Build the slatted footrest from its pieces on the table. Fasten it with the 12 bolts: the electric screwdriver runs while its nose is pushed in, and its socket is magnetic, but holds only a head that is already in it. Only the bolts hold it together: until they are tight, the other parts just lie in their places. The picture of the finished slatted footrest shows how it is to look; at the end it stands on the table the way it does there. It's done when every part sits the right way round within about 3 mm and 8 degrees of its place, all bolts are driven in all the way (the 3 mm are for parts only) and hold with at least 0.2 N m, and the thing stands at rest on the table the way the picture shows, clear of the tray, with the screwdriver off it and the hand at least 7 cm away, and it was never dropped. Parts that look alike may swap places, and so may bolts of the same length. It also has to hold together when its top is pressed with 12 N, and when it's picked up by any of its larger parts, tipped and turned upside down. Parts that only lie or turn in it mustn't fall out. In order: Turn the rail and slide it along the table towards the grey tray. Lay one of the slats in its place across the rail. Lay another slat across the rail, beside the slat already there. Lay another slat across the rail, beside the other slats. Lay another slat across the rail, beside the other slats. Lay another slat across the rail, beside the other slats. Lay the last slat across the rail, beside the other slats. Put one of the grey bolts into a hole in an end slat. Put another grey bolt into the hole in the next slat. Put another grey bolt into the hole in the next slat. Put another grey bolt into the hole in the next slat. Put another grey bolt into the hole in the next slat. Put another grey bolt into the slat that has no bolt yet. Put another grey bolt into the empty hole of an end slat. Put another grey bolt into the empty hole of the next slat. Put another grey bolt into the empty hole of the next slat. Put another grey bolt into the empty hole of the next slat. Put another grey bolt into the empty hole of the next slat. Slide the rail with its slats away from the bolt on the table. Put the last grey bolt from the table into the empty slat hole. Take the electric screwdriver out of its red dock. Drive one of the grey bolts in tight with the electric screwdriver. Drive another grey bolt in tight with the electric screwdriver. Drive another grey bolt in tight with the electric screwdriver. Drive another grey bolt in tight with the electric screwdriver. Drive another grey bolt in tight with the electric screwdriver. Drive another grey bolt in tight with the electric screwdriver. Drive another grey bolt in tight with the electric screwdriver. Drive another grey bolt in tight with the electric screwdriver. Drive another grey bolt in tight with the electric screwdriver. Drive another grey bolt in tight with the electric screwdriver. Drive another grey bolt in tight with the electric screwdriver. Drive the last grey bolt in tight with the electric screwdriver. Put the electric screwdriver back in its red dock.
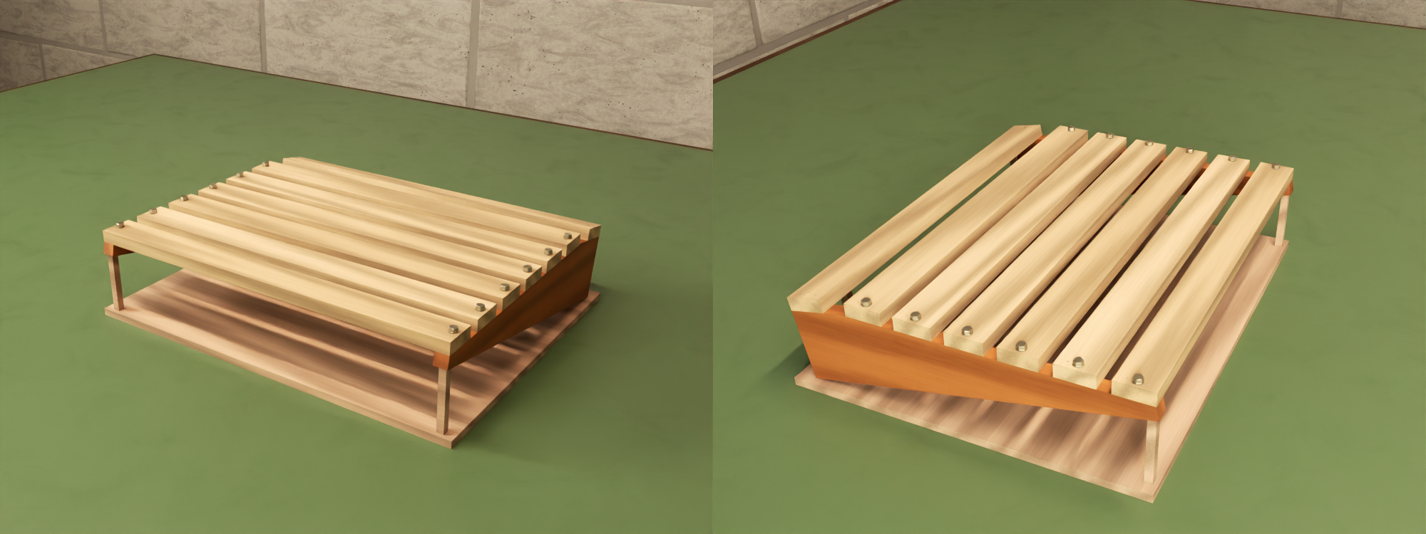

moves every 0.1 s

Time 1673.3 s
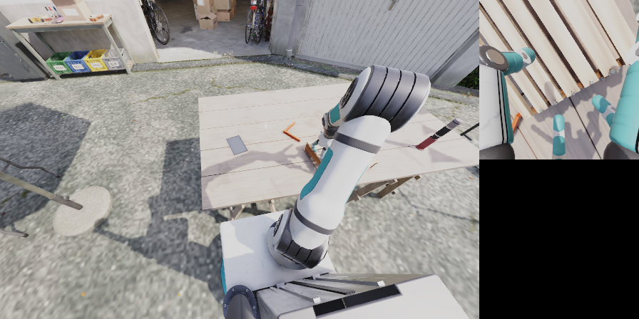C555 R619673381535593509410536475100t500442647i613463629m534547647r466546647l388463629e562545309 E489555

R499518499
R499518499
R499518499
R500514500
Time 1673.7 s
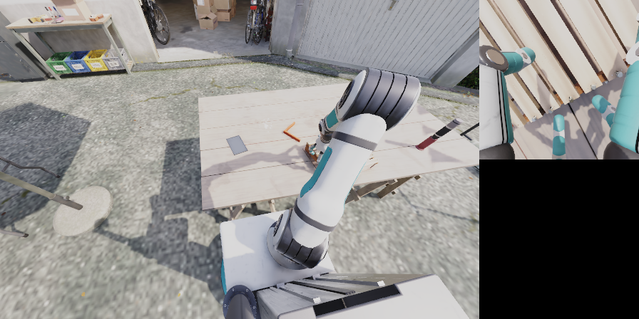C555 R619681381535593509410536475100t500442647i613463629m534547647r466546647l388463629e564548313 E489555

R502511501
R504507501
R506504500
R508500501
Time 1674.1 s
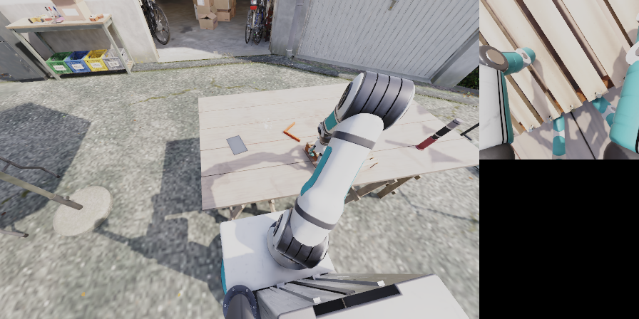C555 R620685382535593509410536475100t500442647i613463629m534547647r466546647l388463629e566551316 E489555

R510499502
R511499502
R513499502
R516500503m500496500
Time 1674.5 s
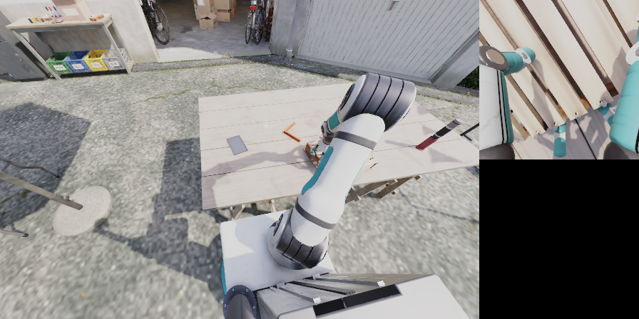C555 R624684383534594509410535475108t500442647i613463629m535553646r464553646l388463629e568552316 E489555

R518501504m499493500r502493500
R518503504
R518502504m498496501
R517502504m499498501r501497501
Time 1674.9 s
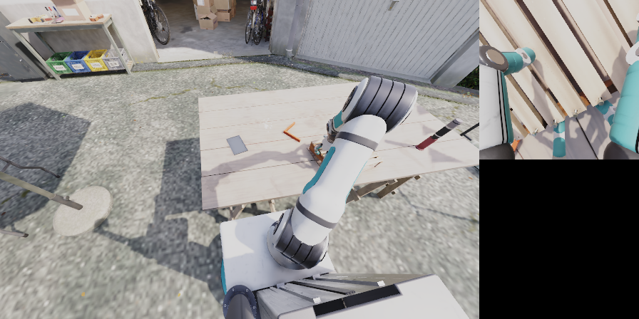C555 R630684385533594509410535475103t500442647i613463629m535548646r465549646l388463629e571554317 E489555

R516501503
R516501503
R516502503
R517502504
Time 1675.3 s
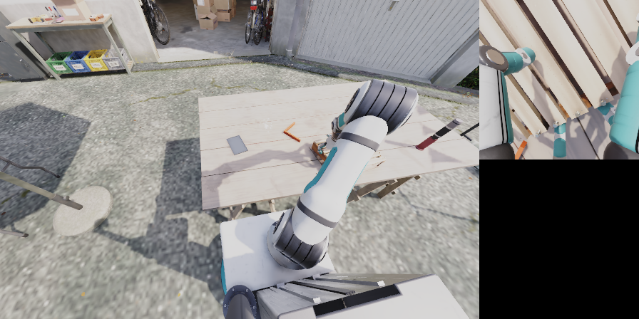C555 R635684386533594509409534475108t500442647i613463629m535552646r464553646l388463629e574556318 E489555

R518503505m498493501
R517501505m499496501
R518503504
R517503503m497494501r503493501
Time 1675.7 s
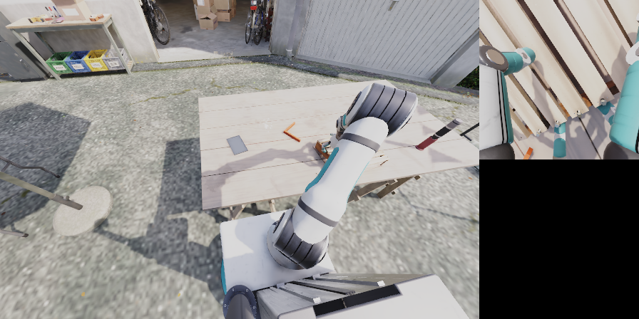C555 R641684388533594509409534475107t500442647i613463629m536552646r464552646l388463629e577559319 E489555

R517503504m498495500
R516503503m499497500r501497500
R515501503
R512501503
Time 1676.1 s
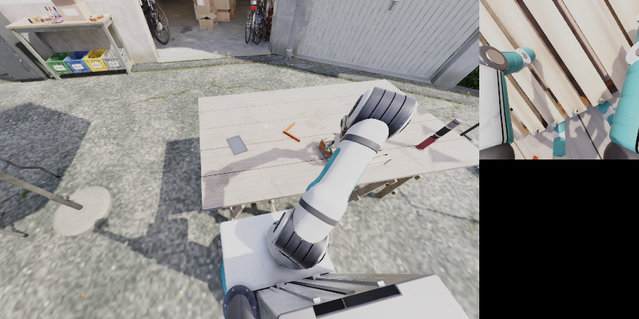C555 R648684389533594509409534475105t500442647i613463629m535550646r465551646l388463629e579562320 E489555

R510501503
R509502502r502494501
R508503502
R506503501m497492501
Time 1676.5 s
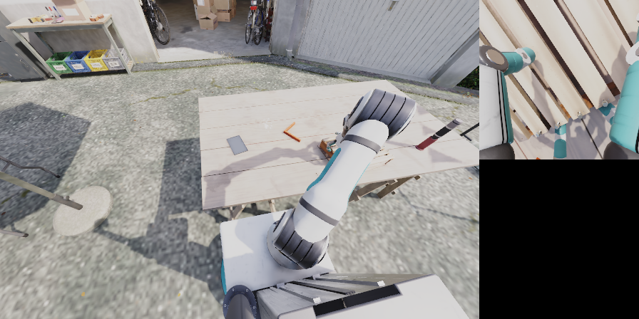C555 R650684390533594509409534475110t500442647i613463629m537554646r464554646l388463629e581563321 E489555

Rr503491501
hold
Rm497491501r503490501
hold
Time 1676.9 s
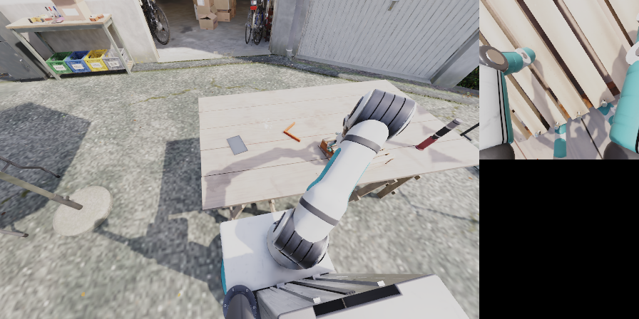C555 R650684390533594509409534474107t500442647i613463629m536551646r465552646l388463629e581563320 E489555

R503502500r502493501
R499503499m498495500
R493501497
R487497496r501494500
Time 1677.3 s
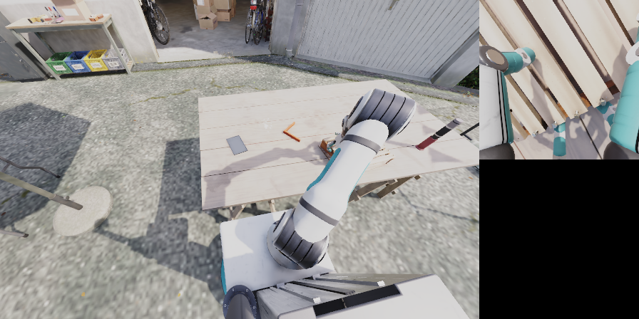C555 R649685389534594509410535475102t500442647i613463629m534548647r466548647l388463629e580562320 E489555

R483495495
R486488495m500501500r500500499
R492480497m500501500r500502500
R497475498
